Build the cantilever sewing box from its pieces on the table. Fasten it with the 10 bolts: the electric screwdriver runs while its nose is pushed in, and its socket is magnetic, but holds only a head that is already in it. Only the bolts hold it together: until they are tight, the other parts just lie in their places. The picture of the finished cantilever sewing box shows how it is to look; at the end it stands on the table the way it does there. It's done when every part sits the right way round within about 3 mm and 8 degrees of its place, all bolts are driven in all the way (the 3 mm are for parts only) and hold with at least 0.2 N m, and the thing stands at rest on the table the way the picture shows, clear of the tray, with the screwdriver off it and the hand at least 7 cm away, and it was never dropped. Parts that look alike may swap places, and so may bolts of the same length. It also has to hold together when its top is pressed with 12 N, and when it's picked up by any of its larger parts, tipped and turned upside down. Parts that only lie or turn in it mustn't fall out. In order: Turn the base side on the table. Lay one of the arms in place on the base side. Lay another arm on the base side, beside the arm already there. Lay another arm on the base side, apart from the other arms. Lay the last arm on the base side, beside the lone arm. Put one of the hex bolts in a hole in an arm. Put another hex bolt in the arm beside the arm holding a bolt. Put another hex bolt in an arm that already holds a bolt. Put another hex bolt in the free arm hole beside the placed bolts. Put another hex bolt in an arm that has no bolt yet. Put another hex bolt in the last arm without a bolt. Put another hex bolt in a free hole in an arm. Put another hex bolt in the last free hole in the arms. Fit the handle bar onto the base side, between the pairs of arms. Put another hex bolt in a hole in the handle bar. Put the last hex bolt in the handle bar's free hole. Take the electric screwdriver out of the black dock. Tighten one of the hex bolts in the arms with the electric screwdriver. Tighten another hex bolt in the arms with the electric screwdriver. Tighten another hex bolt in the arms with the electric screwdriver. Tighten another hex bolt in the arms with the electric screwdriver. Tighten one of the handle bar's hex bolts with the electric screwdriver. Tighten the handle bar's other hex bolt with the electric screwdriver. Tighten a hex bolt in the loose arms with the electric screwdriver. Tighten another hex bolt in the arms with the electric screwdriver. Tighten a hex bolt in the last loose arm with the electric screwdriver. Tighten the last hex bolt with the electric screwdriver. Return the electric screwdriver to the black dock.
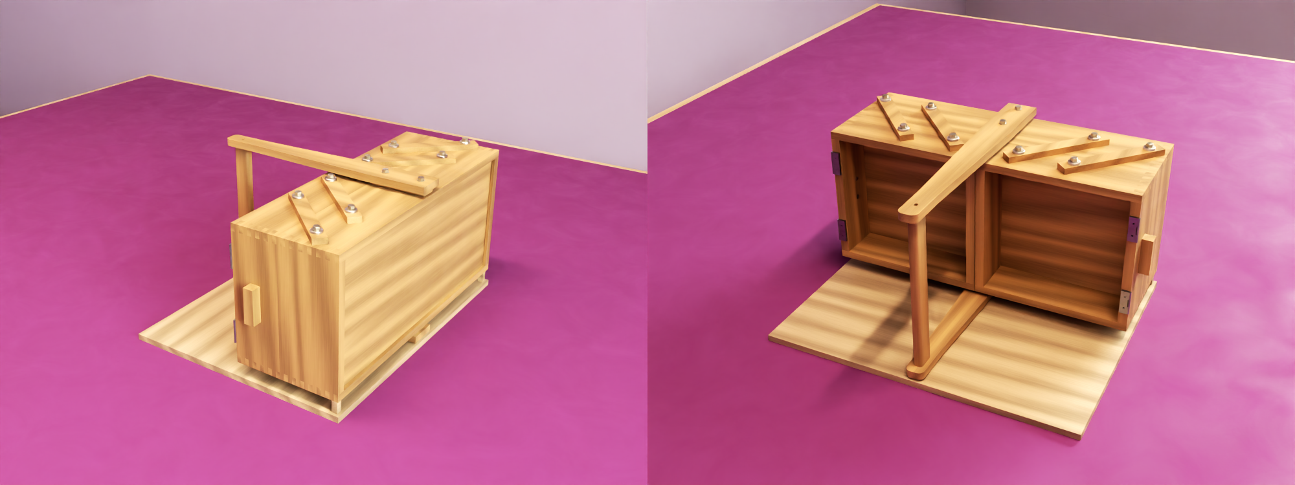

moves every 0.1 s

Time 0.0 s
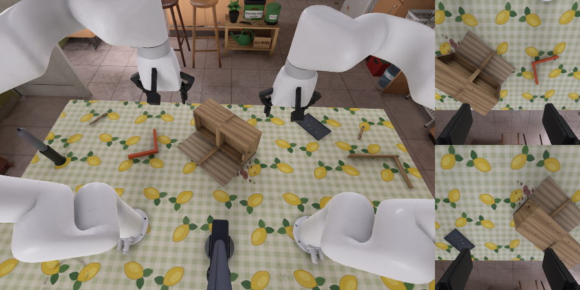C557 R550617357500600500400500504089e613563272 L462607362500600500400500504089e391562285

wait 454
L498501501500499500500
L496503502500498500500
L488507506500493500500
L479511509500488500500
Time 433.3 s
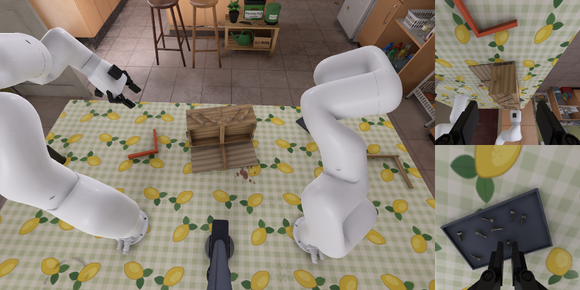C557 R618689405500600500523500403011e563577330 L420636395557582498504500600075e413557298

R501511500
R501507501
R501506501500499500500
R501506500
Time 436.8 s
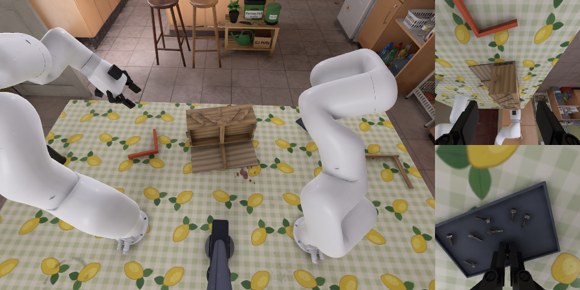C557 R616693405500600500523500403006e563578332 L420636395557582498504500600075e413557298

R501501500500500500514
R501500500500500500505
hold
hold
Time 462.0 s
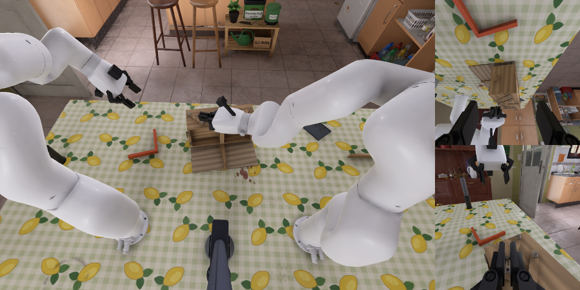C557 R485648382408517534535500594006e570559299 L420636395557582498504500600075e413557298

R501503500
R502505500
R503505500
R501502500
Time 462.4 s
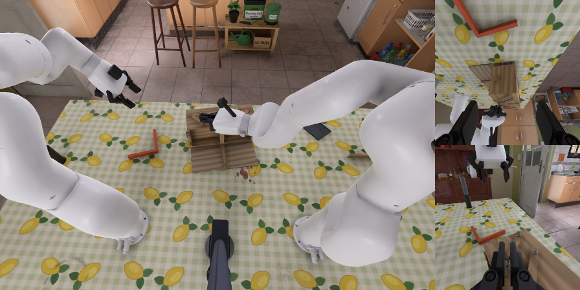C557 R485649382408517534535500594006e569559299 L420636395557582498504500600075e413557298

hold
R499501500
R499501500
R500502500
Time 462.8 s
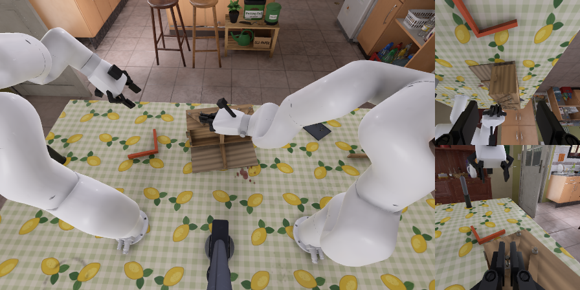C557 R485650382408517534535500594006e569559299 L420636395557582498504500600075e413557298

R500502500
R501502500
R500503500
hold
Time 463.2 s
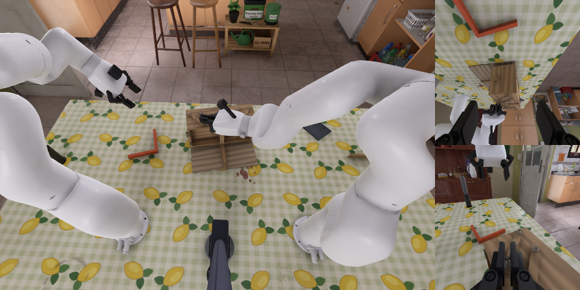C557 R485651382408517534535500594006e568560300 L420636395557582498504500600075e413557298

hold
R500500500
hold
hold
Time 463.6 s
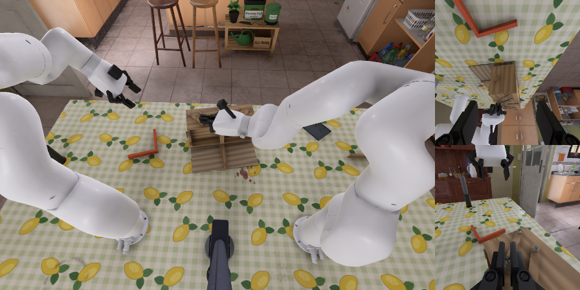C557 R485651382408517534535500594006e568560300 L420636395557582498504500600075e413557298

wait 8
R500500500500500500506
hold
hold
hold
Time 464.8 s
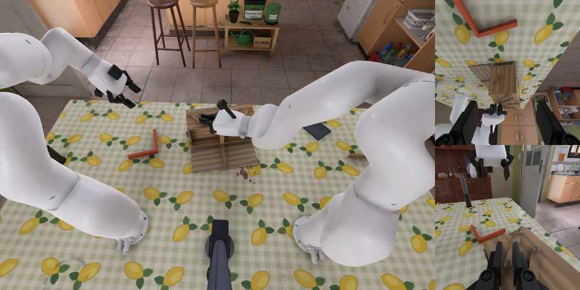C557 R485651382408517534535500594012e568560300 L420636395557582498504500600075e413557298

hold
hold
hold
hold
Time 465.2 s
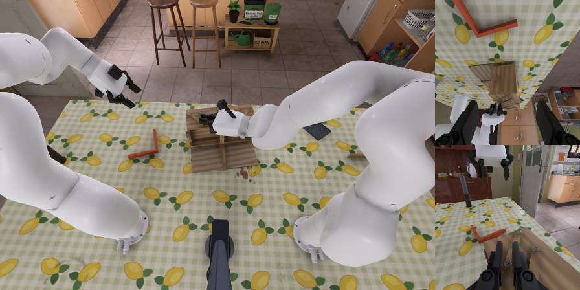C557 R485651382408517534535500594012e568560300 L420636395557582498504500600075e413557298

hold
hold
hold
hold
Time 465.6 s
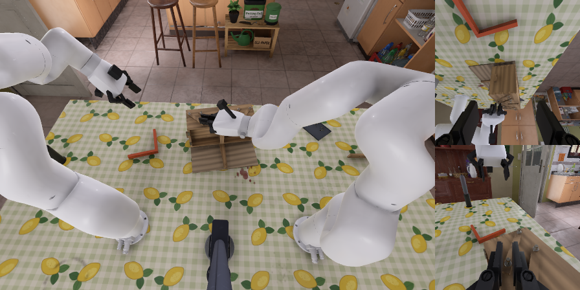C557 R485651382408517534535500594012e568560300 L420636395557582498504500600075e413557298

hold
hold
hold
hold
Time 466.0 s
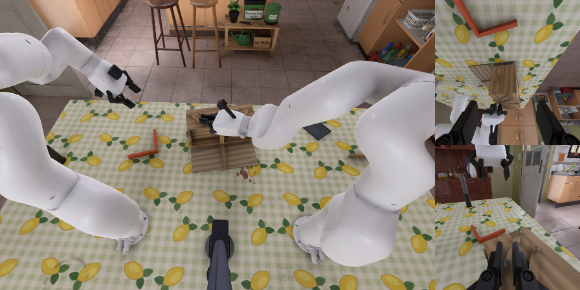C557 R485651382408517534535500594012e568560300 L420636395557582498504500600075e413557298

hold
hold
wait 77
R500499500
R501497500
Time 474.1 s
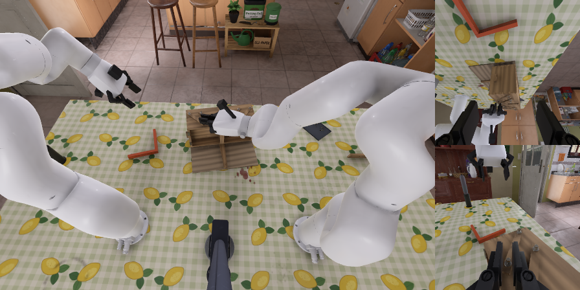C557 R485651382408517534535500594012e568560300 L420636395557582498504500600075e413557298

R504493500
R511486500497501499500
R520479502493502497496
R529478504488502495500
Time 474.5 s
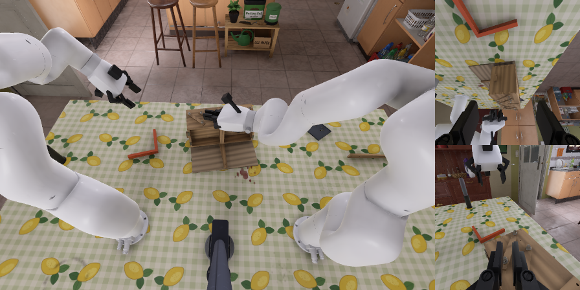C557 R491645383409521535537505593012e575558296 L419636395557582498504500600075e413557298

R536484506484503494500
R542490509482504493505
R545497511481505492500
R550502514480507492500
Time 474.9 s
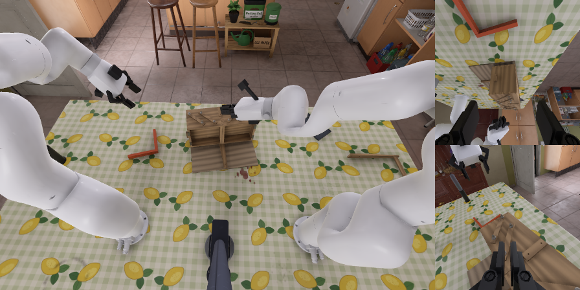C557 R509642386414539533544525586008e587556289 L420636395557582498504500600075e413557298

R551502516480507492500
R550502515481507492500
R549500514482508492500
R551501514482510491500
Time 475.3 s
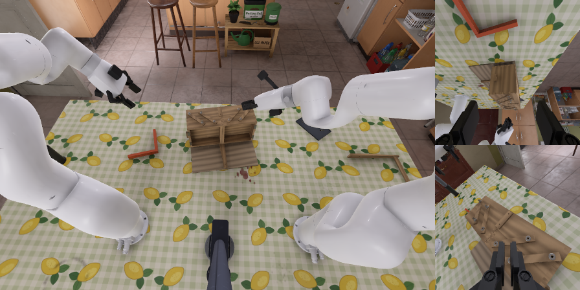C557 R530642392423557530557541571007e591557285 L420636395557582498504500600075e413557298

R551501516482510491500
R550503516482511491500
R549505516483511491500
R550509514484512491500
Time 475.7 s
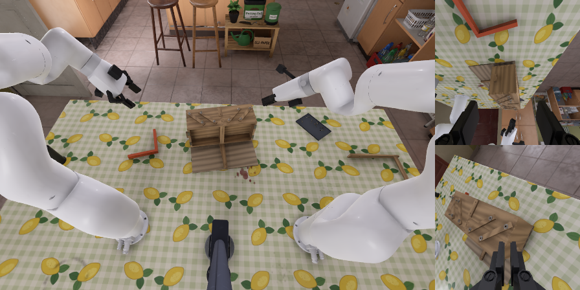C557 R551644399436573525573547549007e590557287 L420636395557582498504500600075e413557298

R549512513485512491500
R548516513485513490500
R548518514485514490500
R547521513486514490500
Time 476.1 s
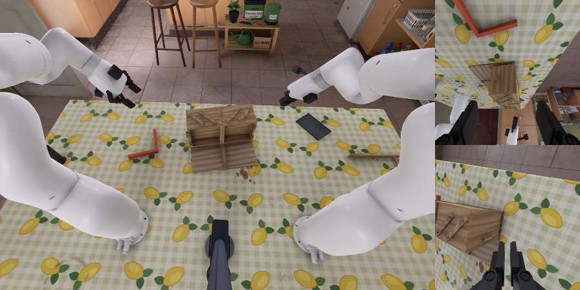C557 R571651404451585519586544523007e586557295 L420636395557582498504500600075e413557298

R547523513487514489500
R544522513488515489500
R545523514489516489500e484510532
R543523512490516489500
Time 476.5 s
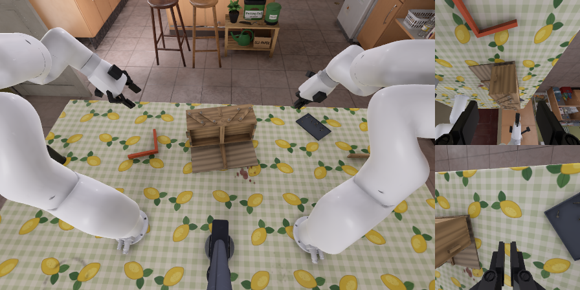C557 R590660410468594512595532497007e580560307 L419636395557582498504500600075e413557298

R543523511490516488500
R543524512491516488500
R543526512492516488500
R541529511493516488500
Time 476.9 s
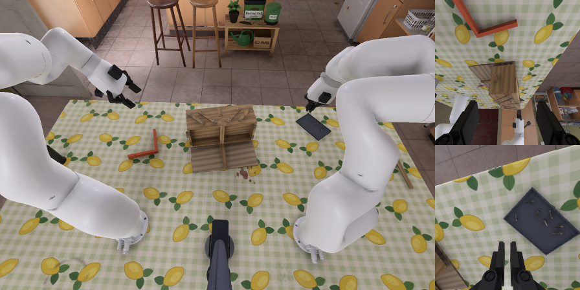C557 R608670414486599505595514471007e575567321 L419636395557582498504500600075e413557298

R538531510494515488500
R527530507496511490500e489522526
R518525505498508493500
R509516502499505496500
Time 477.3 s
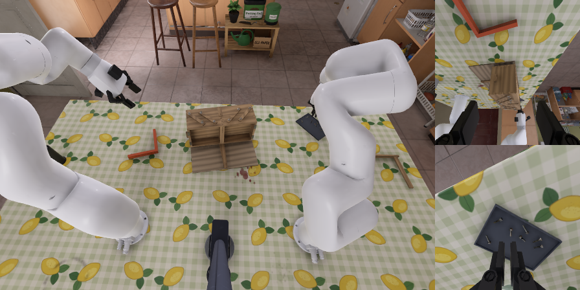C557 R619682417499600500590501457007e571576333 L420636395557582498504500600075e413557298

R505507501
hold
hold
hold
R500500500
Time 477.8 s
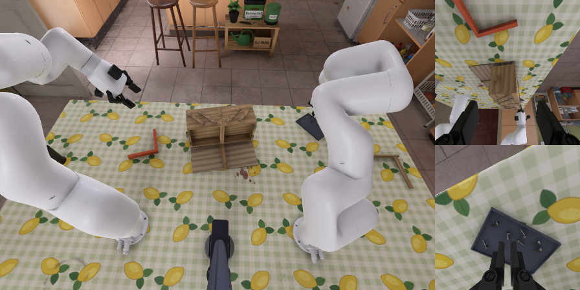C557 R619683417500600500590500456007e571577334 L419636395557582498504500600075e413557298

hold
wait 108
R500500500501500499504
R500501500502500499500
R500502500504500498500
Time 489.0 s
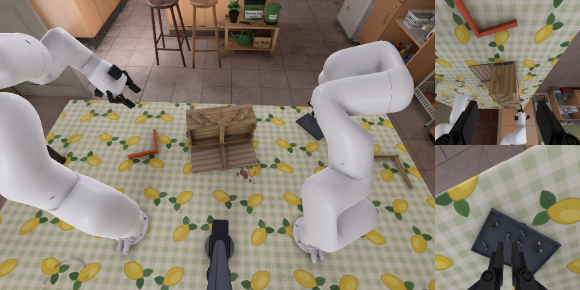C557 R619683417501600502590500456012e571577333 L420636395557582498504500600075e413557298

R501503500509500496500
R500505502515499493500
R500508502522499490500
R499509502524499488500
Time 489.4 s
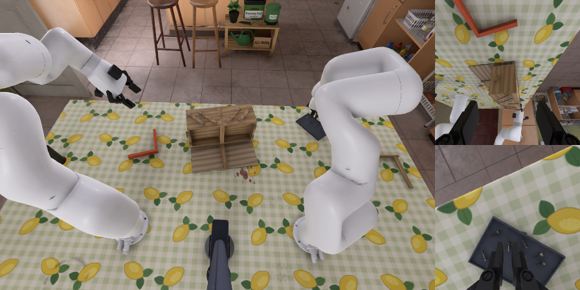C557 R619686418511596525590501457011e569573328 L420636395557582498504500600075e413557298

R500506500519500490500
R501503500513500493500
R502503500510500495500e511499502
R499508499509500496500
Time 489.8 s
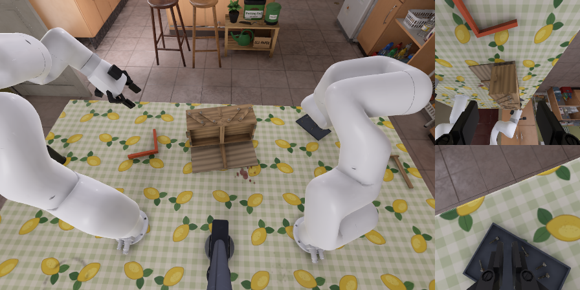C557 R619687418519588543591501458011e572571327 L420636395557582498504500600075e413557298

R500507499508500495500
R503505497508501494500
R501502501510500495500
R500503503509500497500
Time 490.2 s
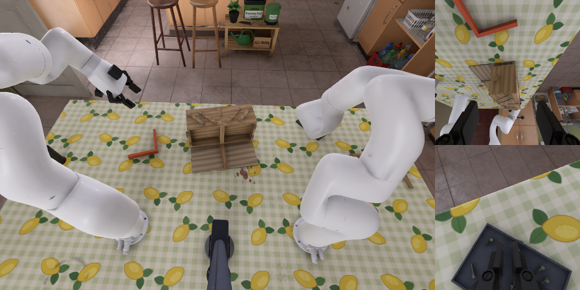C557 R621690417527581553590499456011e593573329 L419636395557582498504500600075e413557298

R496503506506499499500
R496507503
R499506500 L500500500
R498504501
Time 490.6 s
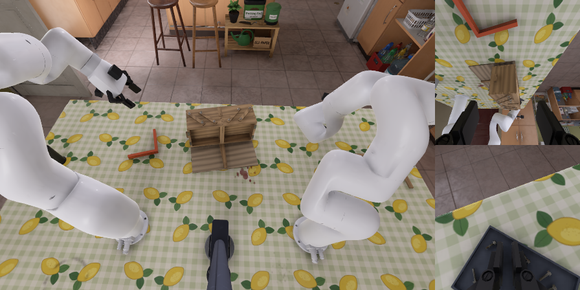C557 R620691418527579555590500457011e599575331 L420636395557582498504500600075e413557298

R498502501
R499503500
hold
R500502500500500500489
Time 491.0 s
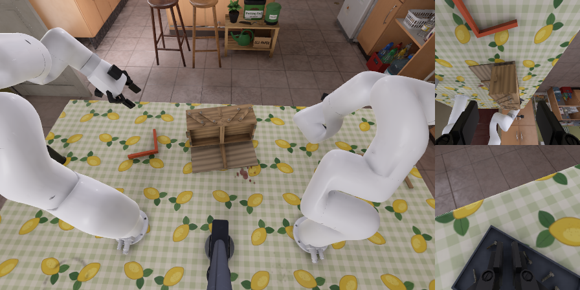C557 R620692418527579556590500457011e599576331 L419636395557582498504500600075e413557298

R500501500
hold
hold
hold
